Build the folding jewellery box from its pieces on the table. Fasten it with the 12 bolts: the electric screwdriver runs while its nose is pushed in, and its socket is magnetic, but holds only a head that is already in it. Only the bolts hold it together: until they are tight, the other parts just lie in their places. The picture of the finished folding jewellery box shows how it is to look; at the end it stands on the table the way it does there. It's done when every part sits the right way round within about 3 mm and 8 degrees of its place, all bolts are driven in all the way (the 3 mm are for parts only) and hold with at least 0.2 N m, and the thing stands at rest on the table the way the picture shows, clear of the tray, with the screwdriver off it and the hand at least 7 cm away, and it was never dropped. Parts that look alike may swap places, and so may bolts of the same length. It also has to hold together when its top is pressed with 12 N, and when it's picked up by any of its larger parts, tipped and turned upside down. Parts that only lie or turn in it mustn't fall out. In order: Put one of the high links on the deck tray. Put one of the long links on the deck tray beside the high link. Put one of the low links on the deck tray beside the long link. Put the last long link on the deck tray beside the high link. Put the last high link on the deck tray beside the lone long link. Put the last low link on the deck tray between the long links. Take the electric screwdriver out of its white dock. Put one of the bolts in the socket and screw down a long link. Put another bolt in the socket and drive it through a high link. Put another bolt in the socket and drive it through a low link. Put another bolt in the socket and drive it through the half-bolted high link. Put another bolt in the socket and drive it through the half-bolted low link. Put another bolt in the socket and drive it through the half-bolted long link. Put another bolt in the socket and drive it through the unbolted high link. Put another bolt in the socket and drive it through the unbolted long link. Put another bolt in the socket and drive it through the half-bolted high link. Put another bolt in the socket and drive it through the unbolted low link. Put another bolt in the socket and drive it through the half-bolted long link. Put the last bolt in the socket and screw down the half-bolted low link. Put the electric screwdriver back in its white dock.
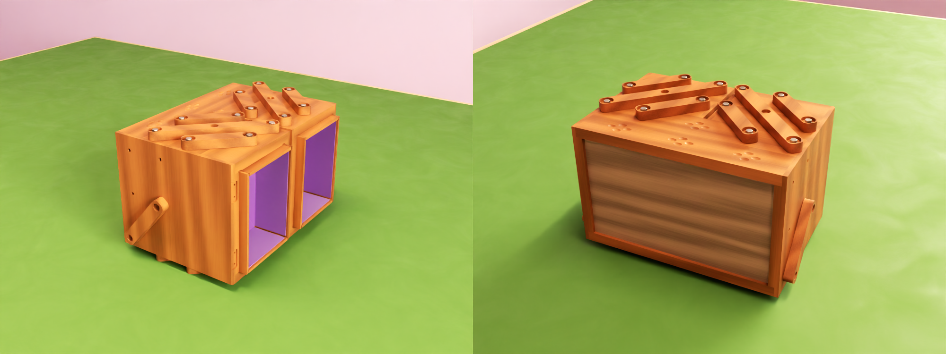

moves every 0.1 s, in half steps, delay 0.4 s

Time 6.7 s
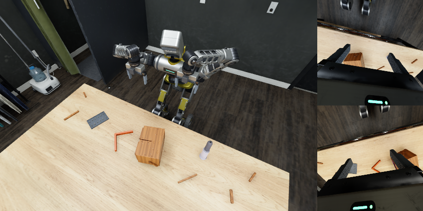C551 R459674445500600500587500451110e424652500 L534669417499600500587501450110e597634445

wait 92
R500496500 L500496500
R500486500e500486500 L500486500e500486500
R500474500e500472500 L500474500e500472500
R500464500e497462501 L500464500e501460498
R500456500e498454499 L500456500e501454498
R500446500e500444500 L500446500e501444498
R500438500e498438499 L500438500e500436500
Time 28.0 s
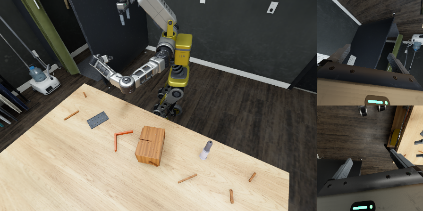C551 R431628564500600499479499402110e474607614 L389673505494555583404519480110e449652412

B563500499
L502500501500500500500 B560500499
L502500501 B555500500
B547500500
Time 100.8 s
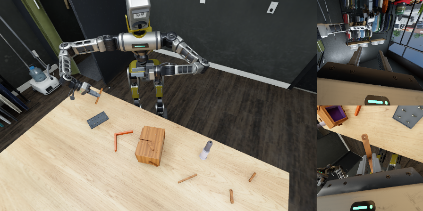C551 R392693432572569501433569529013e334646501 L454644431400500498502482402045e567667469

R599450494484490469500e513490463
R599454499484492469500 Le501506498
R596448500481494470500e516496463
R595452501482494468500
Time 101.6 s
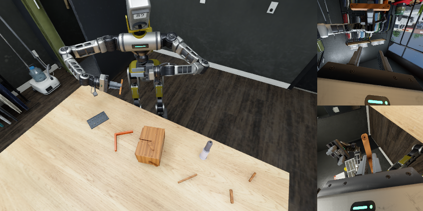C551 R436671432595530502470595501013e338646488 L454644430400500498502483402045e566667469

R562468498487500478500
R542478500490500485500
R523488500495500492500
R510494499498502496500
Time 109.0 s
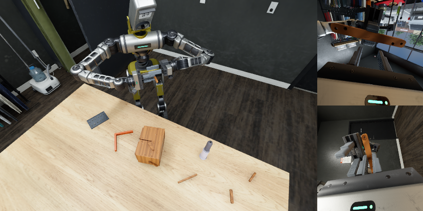C551 R491657436596500529505598483013e368654447 L481644432404500471528483406045e580666494

R510500506 L509500505500498500500 B500500579
R507500504500498500500 L507500504 B500500579
L503500502500498500500 B500500578
B500500576
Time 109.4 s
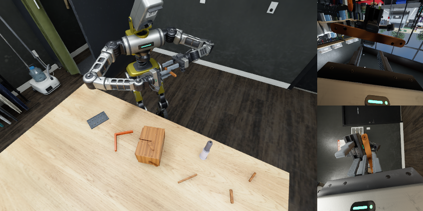C551 R515657447585500552510598485013e393655428 L507644441415500447552483417045e587665525

R497500498 L497500498 B500500574
R494500494500502500500 L493500496500502500500 B500500569
R494500491500504500500 L491500492500504500500 B500500563
R491500488500504500500 L489500487500506500500 B500500557
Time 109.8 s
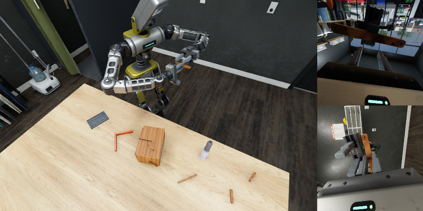C551 R535657463569500572513598488013e422655414 L528644455431500427572483432045e585665558

R489500484500506500500 L488500486500506500500 B500500550
R488500481500506500500 L486500485500506500500 B500500542
R486500480500506500500 L485500482500506500500 B500500533
R487500478500508500500 L486500477500506500500 B500500524
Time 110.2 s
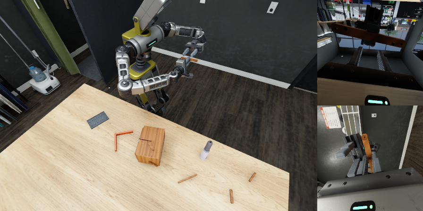C551 R547657479554500584515598491013e447655408 L541644469446500416583483447045e577665582

R487500476500508500500 L484500476500508500500 B500500514
R485500475500508500500 L482500475500508500500 B500500506
R487500476500508500500 L483500478500508500500 B504500501
R490500482 L487500483500506500500 B509500499
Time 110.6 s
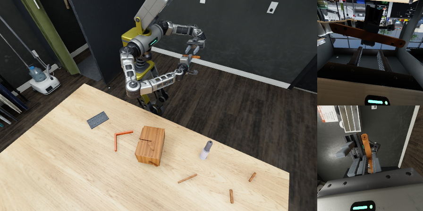C551 R550657485548500588515598492013e458655406 L546644475452500412587483453045e571666592

R496500488500502500500 L496500488 B516500500
R499500495500502500500 L499502495500502500500 B522500500
B528500500
B533500500
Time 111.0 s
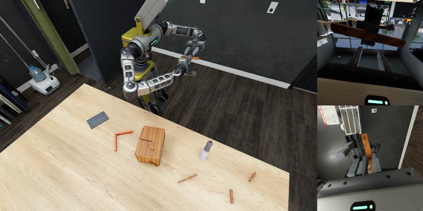C551 R549657481552500586515598491013e455655404 L544644471449500414585482450045e571667588

L503500499 B539500501
B544500501
B549500500
B553500500
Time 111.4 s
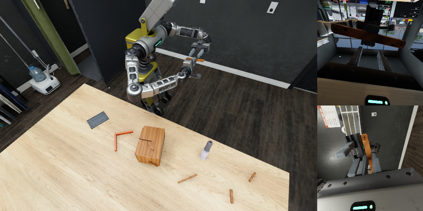C551 R557657474553500585515598491013e461654399 L552644465447500415584482448045e580667581

B557500500
B560500500
B564500500
L500500500 B567500500
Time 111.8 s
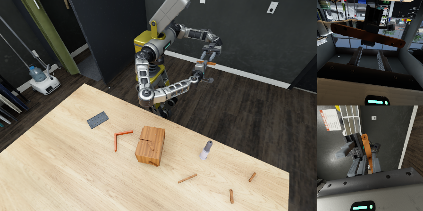C551 R575657464553500585515598491013e477654389 L569644454448500415584483448045e596667571

B569500500
B570500501
B571500501
B572500500
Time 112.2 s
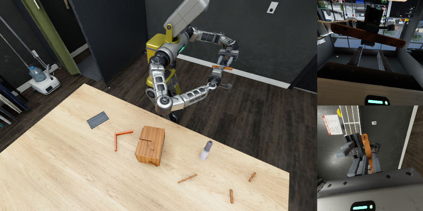C551 R598657450552500585515598491013e500654376 L593644440448500415584483449045e618667557

B572500500
B572500500
R500500500 B571500500
B569500500
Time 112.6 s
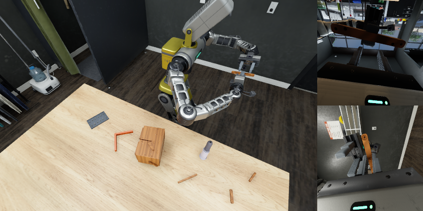C551 R625657433552500585515598491013e527654359 L620644424448500415584483449045e645667542

B567500501
B564500501
B561500500
B558500500
